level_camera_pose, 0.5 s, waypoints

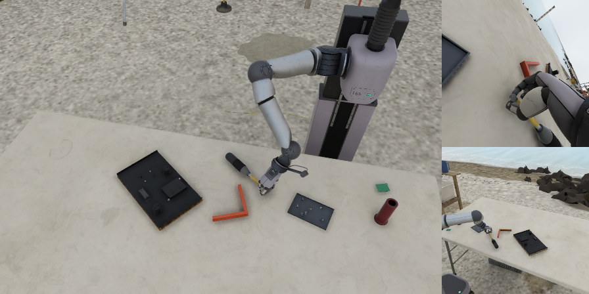R 163 1111 732, -4 100 6, -78 1 -63, 0, tips 15 34 90, 16 45 91, 5 37 57, -8 35 51. Base. Camera 1125, -1 76 65, 100 1 0
R541778433496600506422501437000t500500500i500500500m500500500r500500500 B500500500

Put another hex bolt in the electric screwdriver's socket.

R540778434t500501499i500499499r500500499
